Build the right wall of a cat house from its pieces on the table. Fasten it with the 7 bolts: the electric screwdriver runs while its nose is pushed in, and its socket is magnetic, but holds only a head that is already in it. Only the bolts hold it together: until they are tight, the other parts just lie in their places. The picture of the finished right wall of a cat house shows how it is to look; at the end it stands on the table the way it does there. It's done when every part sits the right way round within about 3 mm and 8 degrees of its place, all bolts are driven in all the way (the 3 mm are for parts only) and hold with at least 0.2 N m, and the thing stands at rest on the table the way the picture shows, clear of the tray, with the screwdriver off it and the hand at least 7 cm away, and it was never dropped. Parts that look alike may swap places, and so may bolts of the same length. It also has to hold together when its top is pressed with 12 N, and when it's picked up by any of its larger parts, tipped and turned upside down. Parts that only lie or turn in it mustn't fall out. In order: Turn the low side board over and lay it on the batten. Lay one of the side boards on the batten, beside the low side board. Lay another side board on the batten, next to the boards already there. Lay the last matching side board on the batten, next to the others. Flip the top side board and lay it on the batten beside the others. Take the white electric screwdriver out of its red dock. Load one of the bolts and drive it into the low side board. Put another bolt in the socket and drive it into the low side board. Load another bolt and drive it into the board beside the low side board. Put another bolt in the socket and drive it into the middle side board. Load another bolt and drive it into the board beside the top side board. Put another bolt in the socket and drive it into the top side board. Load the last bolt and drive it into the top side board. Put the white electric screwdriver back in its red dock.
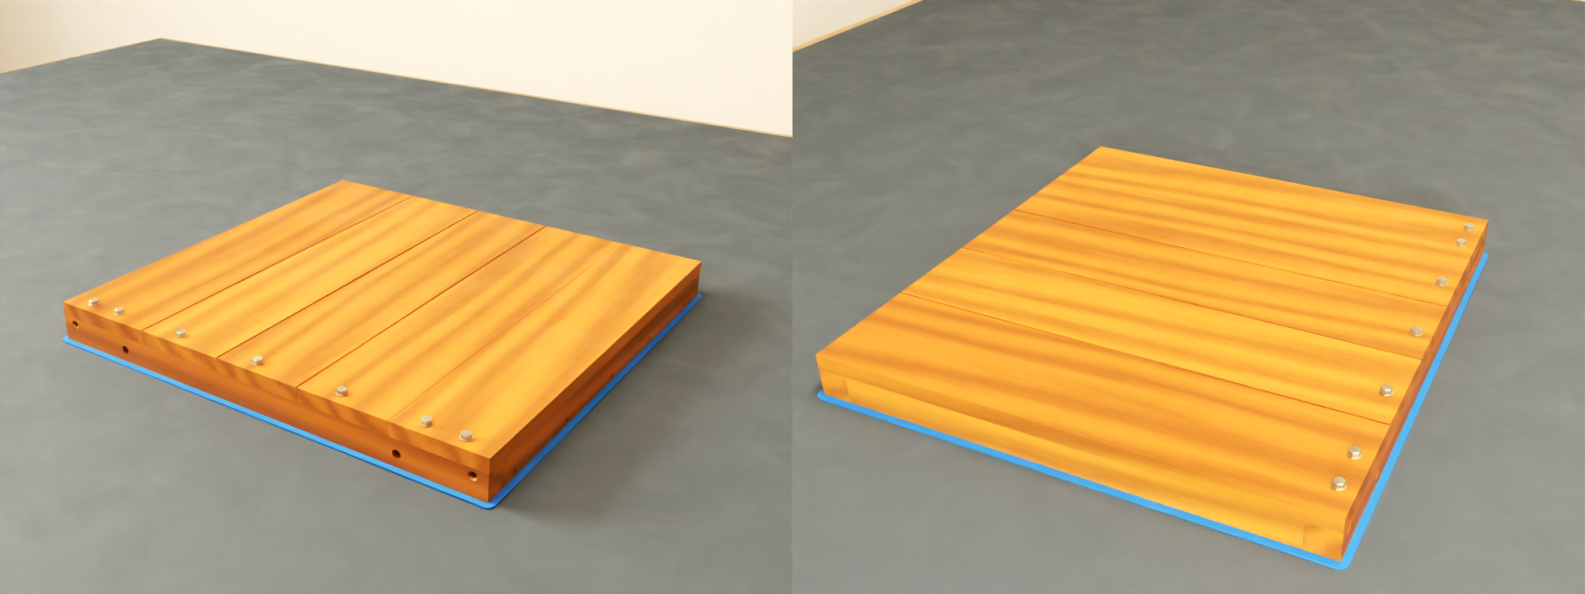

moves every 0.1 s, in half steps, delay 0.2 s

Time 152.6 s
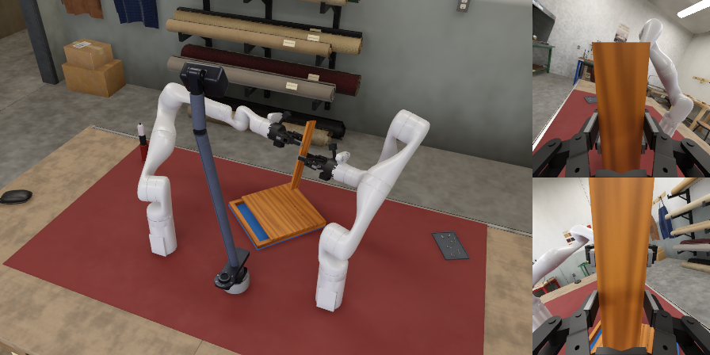C537 R543764634421500561557534574059e617688564 L543751639579500439443466426059e411718669

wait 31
R499500498500500500518
hold
hold
hold
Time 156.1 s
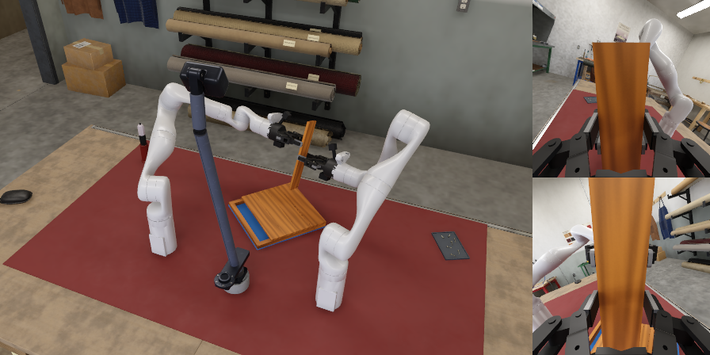C537 R543764634421500561557534574060e617688564 L543751639579500439443465426059e411718669

R503500501
R506500498
R512500491
R523502483499500498500
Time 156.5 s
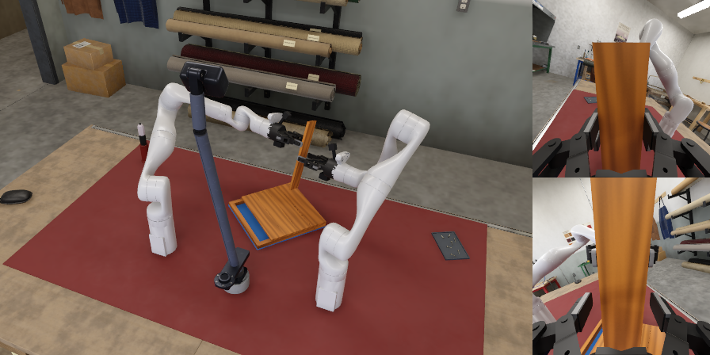C537 R543764634421500561557534575077e617688564 L543751639579500439443465426059e411718669

R536506476499500496500
R552510472498498494500 L499502496
R562514466498494490500 L495504493505502502500
R575518462496494484500 L486512486510504505500
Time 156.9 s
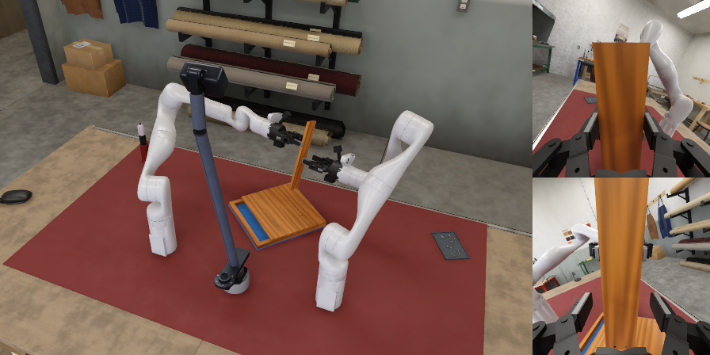C537 R550765629421503561558533574077e619687559 L543751639579500439443465426059e411718669

R583524459494492479500 L476516477518506508500
R589530459492488473500 L466528466526510514500
R594536459491486471500 L457536458534512517500
R595538458491486469500 L446546447542516521500
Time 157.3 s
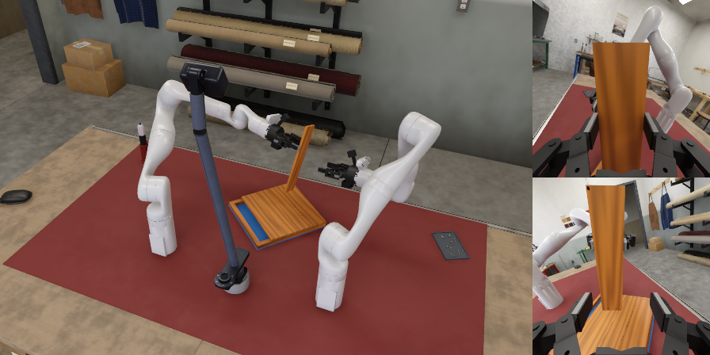C537 R567770620419516556558528576077e621683551 L539755634576512436441471424059e410710666

R597538458490486467460 L437552440546518521500
R596536460492486467460 L436554436550518524500
R592538462492486467460 L436556436550518526500
R592540462490486467460e494496502 L439558437550520526500
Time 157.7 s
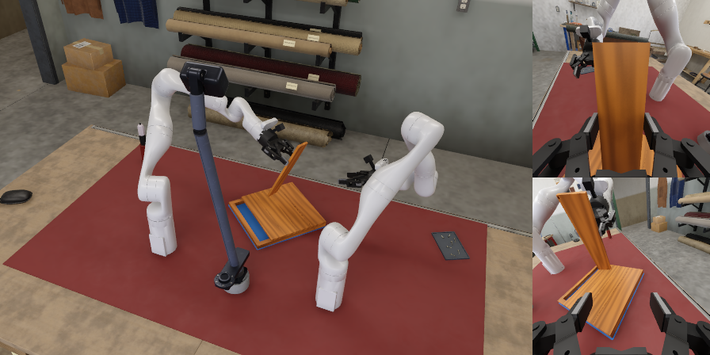C537 R584776613420535548557521580076e620680547 L528764624566539436436485424059e409696657

R594540461490488467463 L439562444550518526500
R596540460490488467500 L442568447548518525500
R595538458490486467500 L444570452550518524500
R596536460490486467500 L447574454550518526500
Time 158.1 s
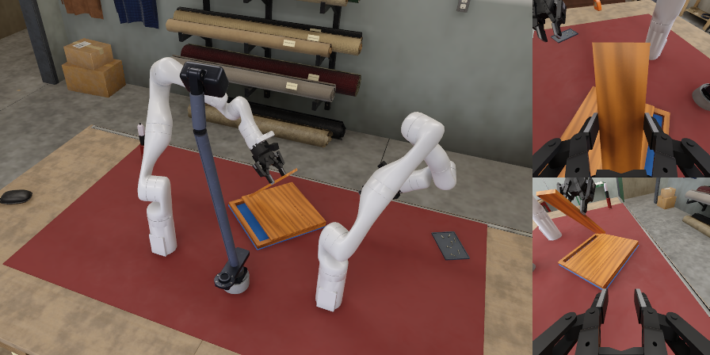C537 R604784604426555539554513583031e620680546 L515777611549570448428499430059e413677639

R593534463490488467500 L451572454550518524500
R582528468491488471500e495502510 L457564458544516520500
R569524473493490475500 L462554467537512518500
R564524476494490477500 L468548471533510515500
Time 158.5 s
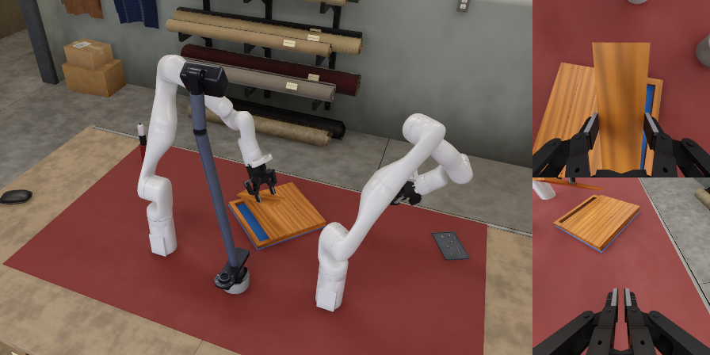C537 R625792595439574528548507588008e621681547 L503795600528592473418508443059e427664616

R566526476494490477500 L469544475531510514500
R569528474494490477500 L472542476528510513500
R574530470493492475500 L475542477526508512500
R586532466491490471500 L477546479523506511500
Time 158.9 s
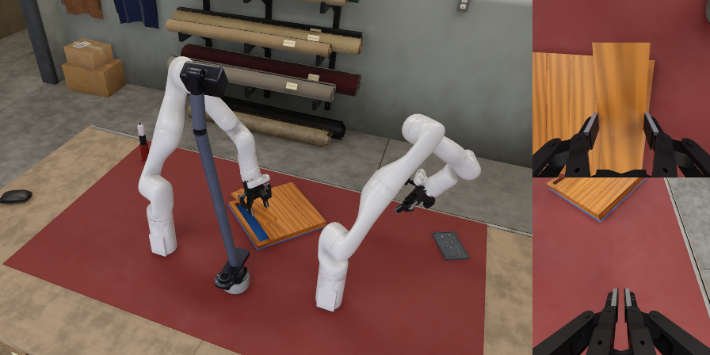C537 R637797591449583521543504590008e622682548 L497803596518598490414510451059e436661604

R594532461491488469500e500508513 L481544484518506508500
R596532460490488467500 L490538489513504506500
R594534461492488467500 L495530493
R593536463492488467500 L497524497
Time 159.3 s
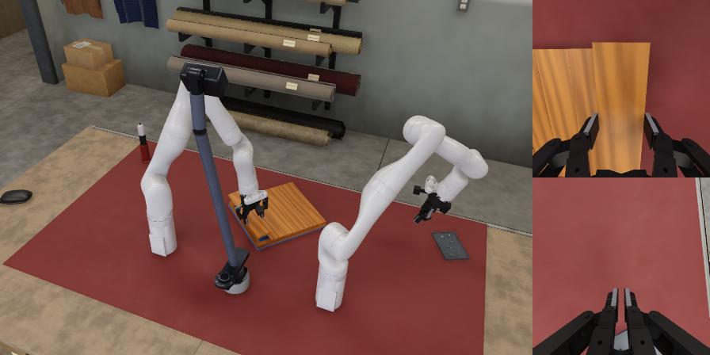C537 R658804582468594512536500593008e623684550 L493813592511599504411511457059e451663589

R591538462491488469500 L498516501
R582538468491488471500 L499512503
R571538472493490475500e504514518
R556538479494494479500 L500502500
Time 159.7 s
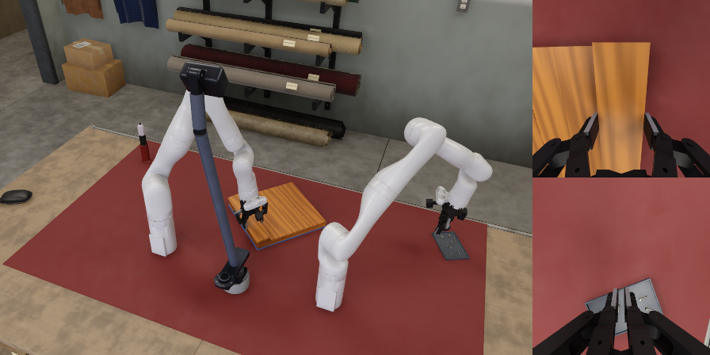C537 R677812574488599504527499596008e626687551 L493817592510599505410511457059e455665588

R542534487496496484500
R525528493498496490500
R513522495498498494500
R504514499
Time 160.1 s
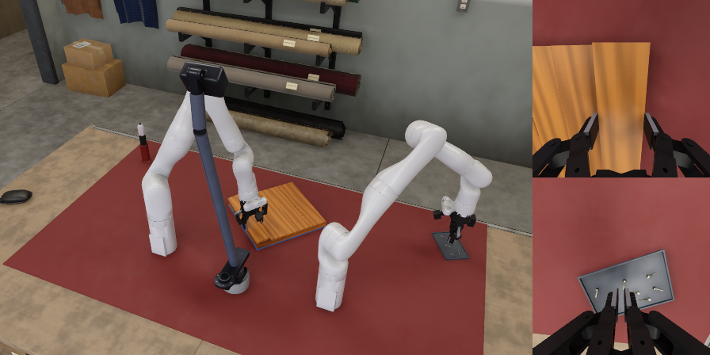C537 R686818571498600501524499597008e627690553 L493818592510599505410511457059e455665588

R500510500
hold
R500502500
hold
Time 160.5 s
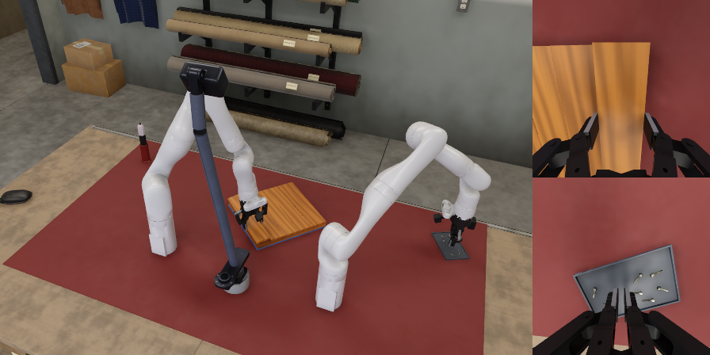C537 R687821571500600501523499597008e628691554 L493818592510599505410511457059e455665588

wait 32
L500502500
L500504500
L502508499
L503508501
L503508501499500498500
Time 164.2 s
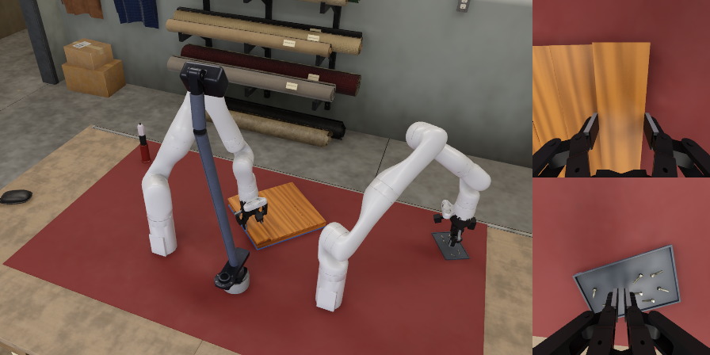C537 R687821571500600501523499597008e628692554 L493818592510599505411511457059e456665588

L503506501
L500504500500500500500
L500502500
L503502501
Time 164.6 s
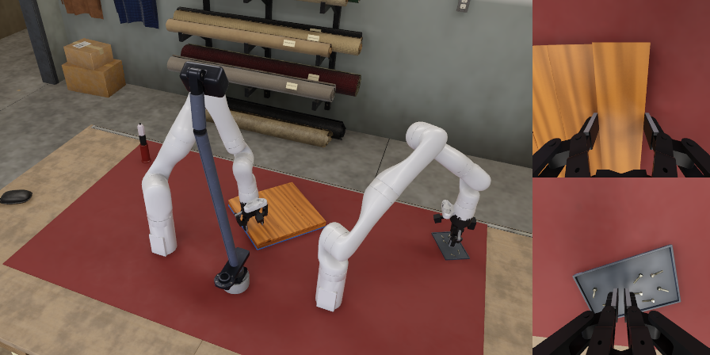C537 R687821571500600501523499597008e628692554 L493820592511599504411512457059e458667589

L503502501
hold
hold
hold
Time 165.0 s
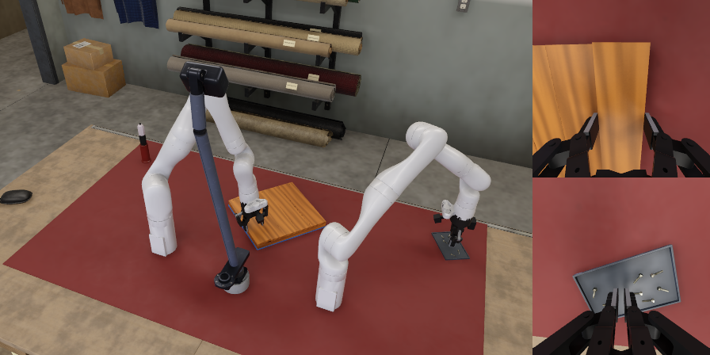C537 R687821571500600501523499597008e628692554 L493820592510599504411511457059e458667589

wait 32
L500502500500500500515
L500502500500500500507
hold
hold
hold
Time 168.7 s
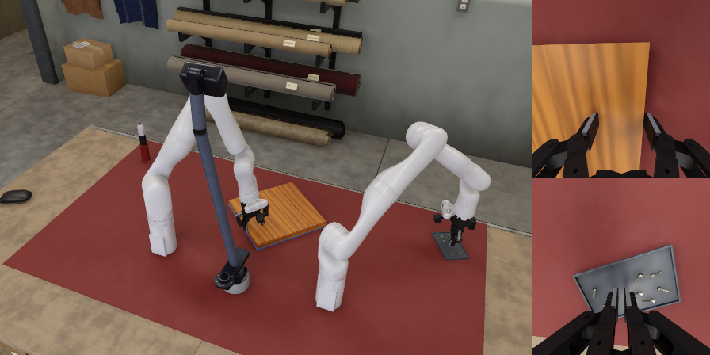C537 R687821571500600501523499597008e628692554 L493821592510599504411511457073e459667589

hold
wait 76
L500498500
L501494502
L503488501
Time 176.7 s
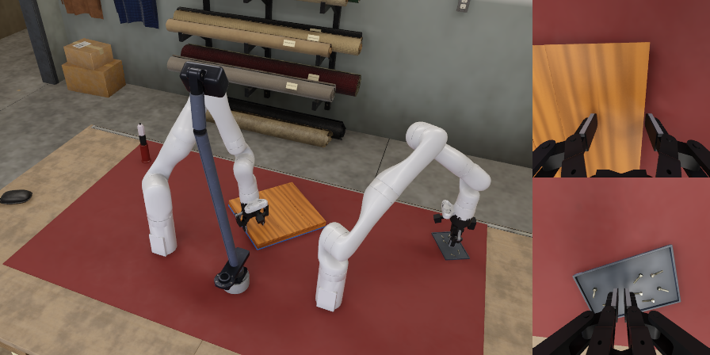C537 R687821571500600501523499597008e628692554 L494821592511599504410511457066e459667589

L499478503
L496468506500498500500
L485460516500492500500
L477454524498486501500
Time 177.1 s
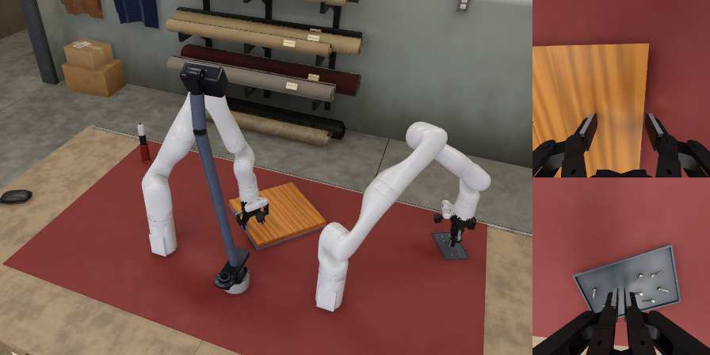C537 R687821571500600501523499597008e628692554 L494818592511599505410512457066e456666589

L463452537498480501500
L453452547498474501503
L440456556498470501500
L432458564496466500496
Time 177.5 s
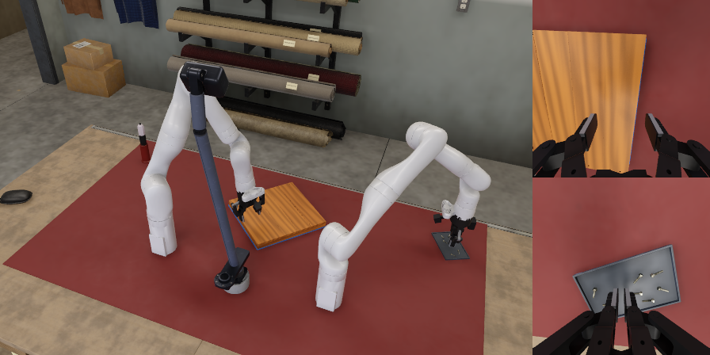C537 R687821571500600501523499597008e628692554 L487807599510599505416511447066e439659591

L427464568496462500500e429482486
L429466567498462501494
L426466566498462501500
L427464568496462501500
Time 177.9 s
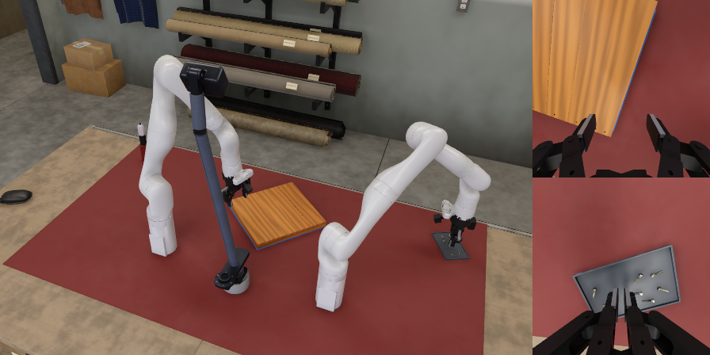C537 R687821571500600501523499597008e628692554 L473799612509599505432510427069e423654588

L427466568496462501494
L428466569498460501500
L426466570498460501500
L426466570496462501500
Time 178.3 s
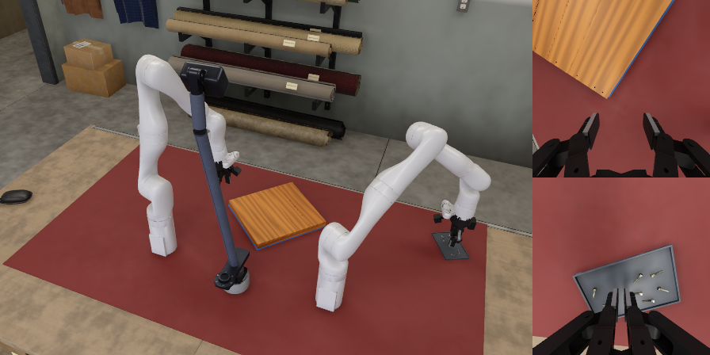C537 R687821571500600501523499597008e628692554 L460792624508600506452509413062e416653585

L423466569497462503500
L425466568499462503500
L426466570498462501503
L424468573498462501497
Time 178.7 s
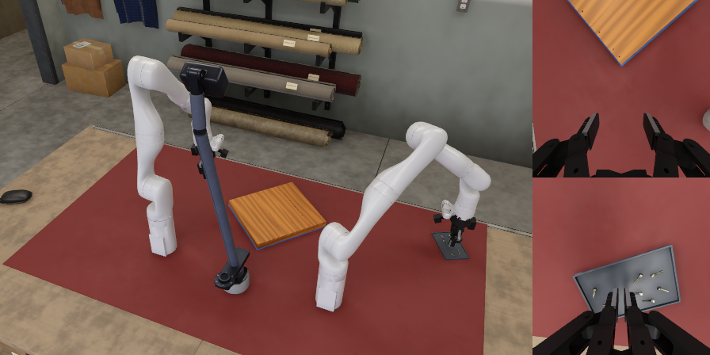C537 R687821571500600501523499597008e628692554 L443784640506600506482507402061e411652582

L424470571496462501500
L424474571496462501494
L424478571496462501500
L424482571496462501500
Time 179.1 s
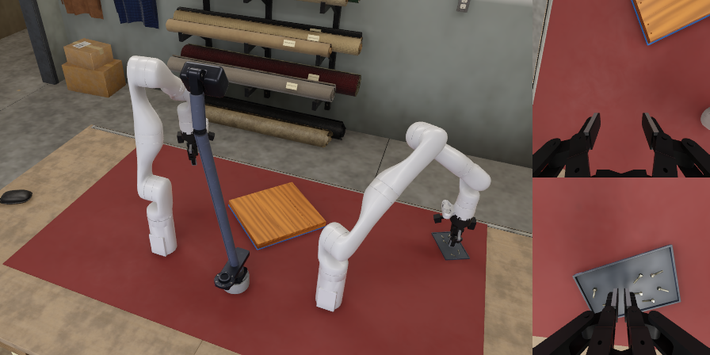C537 R687821571500600501523499597008e628692554 L429778653505600505506505400058e411653585

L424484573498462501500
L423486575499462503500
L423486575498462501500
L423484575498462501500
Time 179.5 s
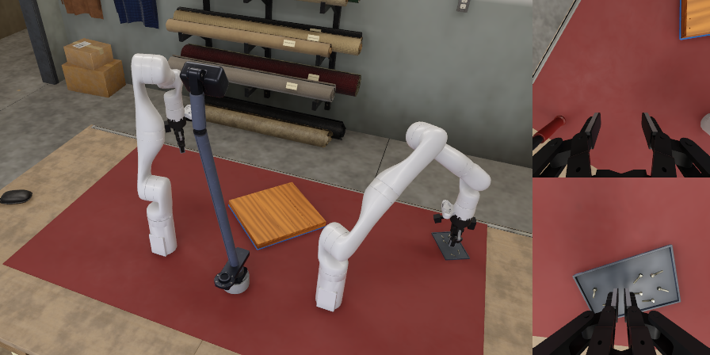C537 R687821571500600501523499597008e628692554 L411773670503600504536503407057e411655599

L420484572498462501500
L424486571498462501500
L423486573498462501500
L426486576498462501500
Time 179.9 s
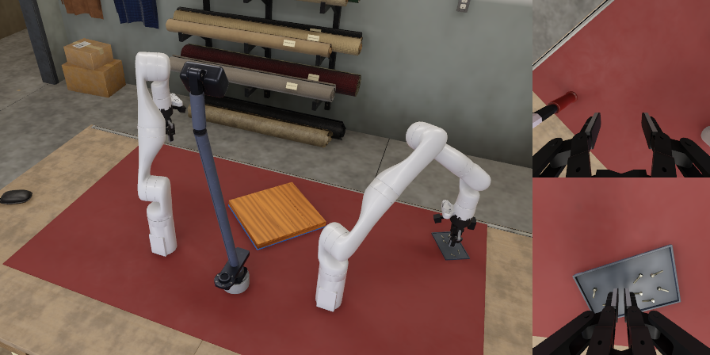C537 R687821571500600501523499597008e628692554 L395770685501600503561501421057e409660613

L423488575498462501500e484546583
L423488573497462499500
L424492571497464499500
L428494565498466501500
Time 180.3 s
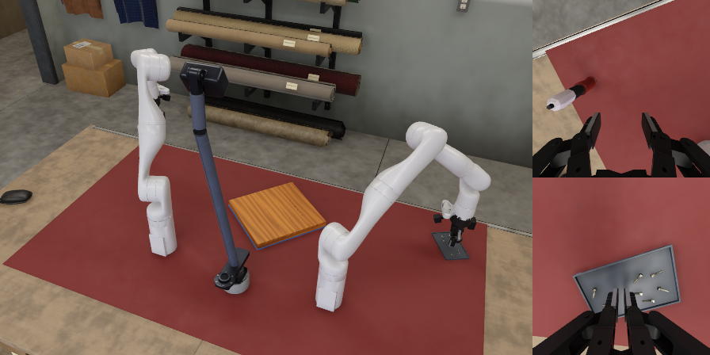C537 R687821571500600500523500597008e628692554 L379767701500600501580500440057e405670630

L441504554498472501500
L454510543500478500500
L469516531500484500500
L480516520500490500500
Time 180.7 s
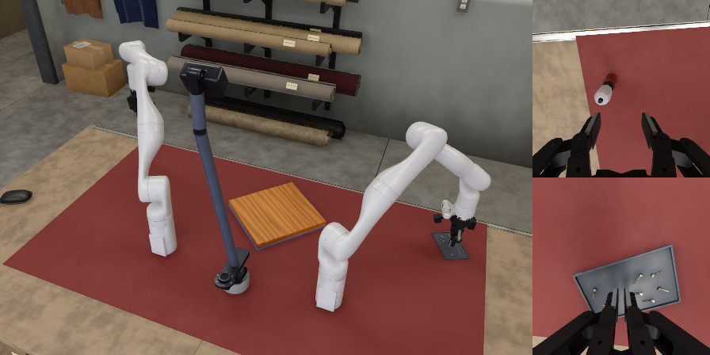C537 R687821571500600500523500597008e628692554 L365766713500600499592499460057e398681643

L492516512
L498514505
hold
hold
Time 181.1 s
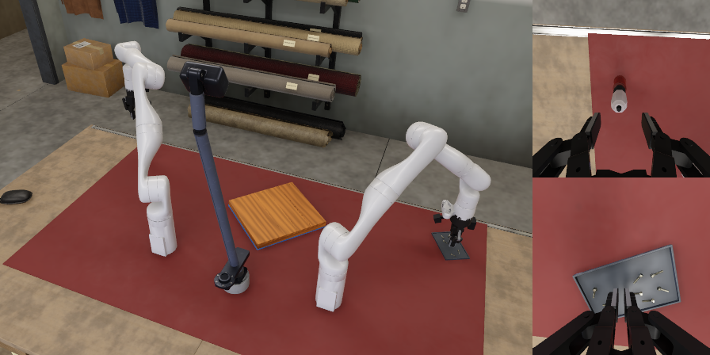C537 R687821571500600501523499597008e628692554 L361769717501600499594499466057e395685647

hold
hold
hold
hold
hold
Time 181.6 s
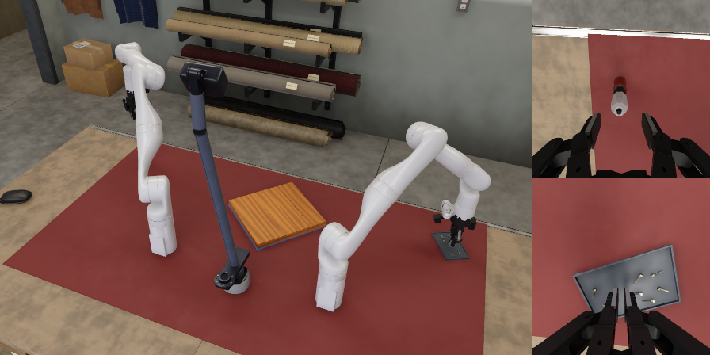C537 R687821571500600501523499597008e628692554 L361770717501600499594499466057e396684647

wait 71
R499498498499502498500 L500506500
R500496494498504494500 L498512501
R501490485496508489500 L498528501
R502486476494516485500 L499542503
R502484470492520479500 L499552503
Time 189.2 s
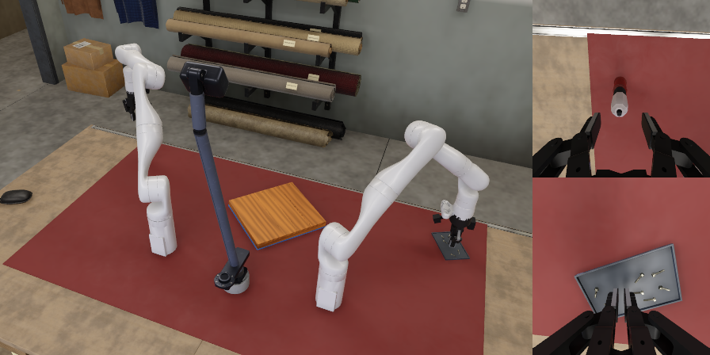C537 R687820569504600499526500597008e626690555 L361772717501600499594499466057e396685647

R500484466491524476500 L499554503
R500490466491522476500 L498548501
R502498471492518479500 L500540500
R500510483495512487500 L500524500
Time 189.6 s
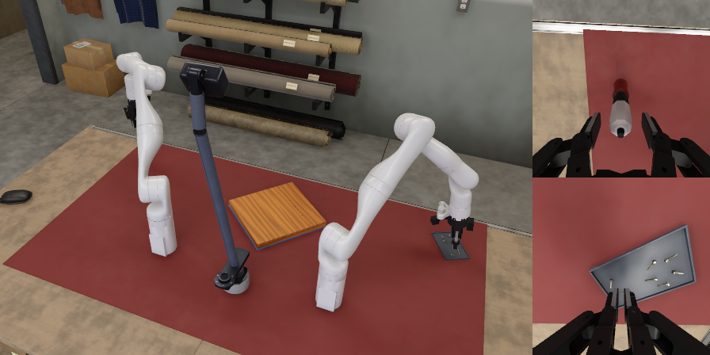C537 R687817562519598492541500591008e616685560 L361784718501600499594499466057e396687649

R498516490495506493500 L500512500
R498518494497504497500
R500514500
R500508500
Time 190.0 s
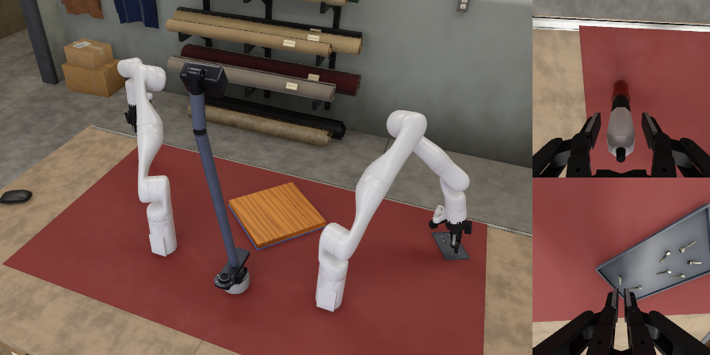C537 R687820560524596488547499588008e614686564 L361787717501600499594499466057e396688650

R501506502 L498500501
R500502500 L498500501
L500500500500498500460
L500500500500498500460
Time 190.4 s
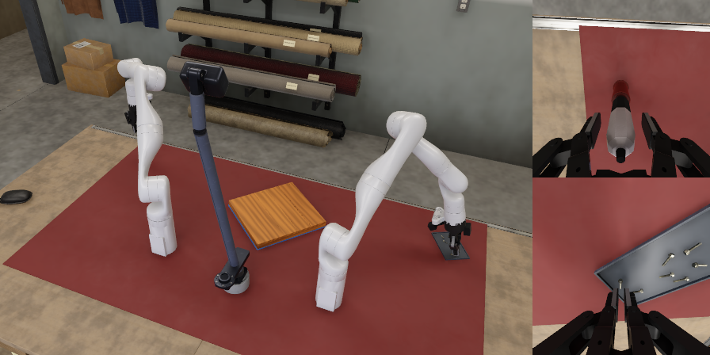C537 R687821560524596488547499588008e614687565 L361787717501600499594499466057e396688650

L500500500500500500460
hold
L500500500500500500476
hold
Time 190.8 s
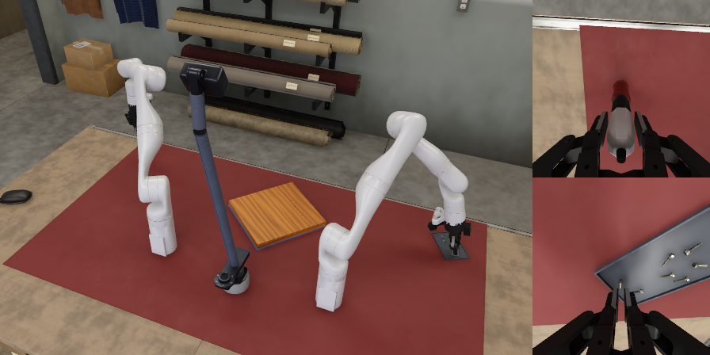C537 R687821560524596488547499588008e614687565 L360787717501600499594499467029e396688650

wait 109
L500500500
L500494500
L499486498
R500502500 L499466498
R500506500 L499444498
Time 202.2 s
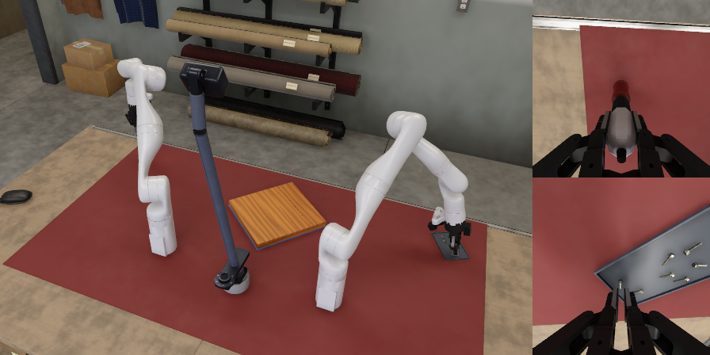C537 R687821560524596488547499588008e614687565 L361787717501600499594499467029e396688650

R500510500 L500430500e504486488
R500514500 L497426499
R502512499 L500422500
R500508500 L498424501
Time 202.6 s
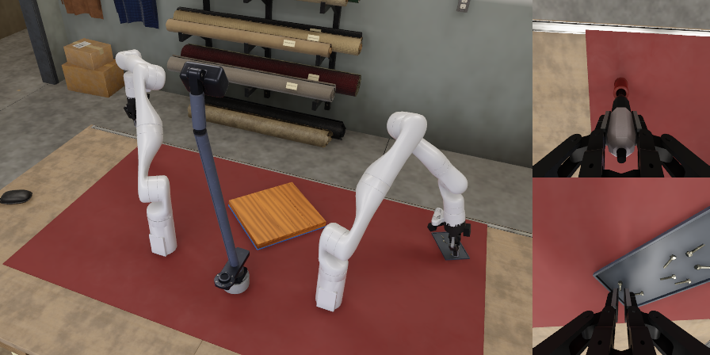C537 R687823560524596488547499588008e615688565 L360774717501600500594499467029e396685647

R502504499 L500428500
L500432500500500500500
R500506500 L503444501
L503462501
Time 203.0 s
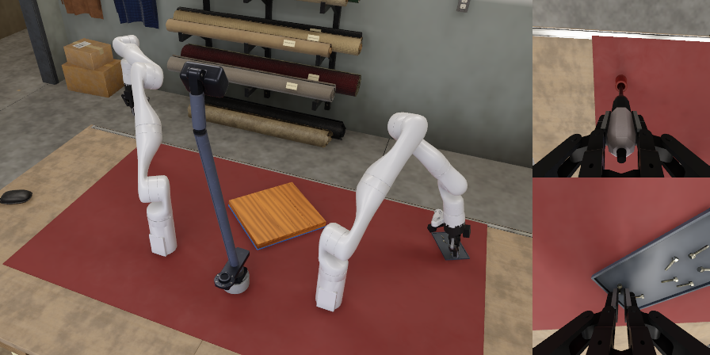C537 R688824560524596488547499588008e616688565 L360758717500600500594500467029e394684646

L500482500
hold
hold
R500506500500500500492
